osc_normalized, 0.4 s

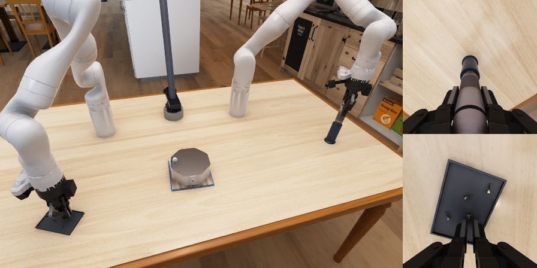R 497 -434 797, 0 0 -100, -99 15 0, 8. L 386 652 930, 0 0 -100, -77 64 0, 32. Camera 1028 -170 1438, -76 24 -61, 28 96 2

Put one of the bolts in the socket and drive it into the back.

[0.004, 0.001, -0.055, 0.001, -0.006, 0.132, 0.79, 0.000, 0.000, 0.000, 0.000, 0.000, 0.000, 0.47]
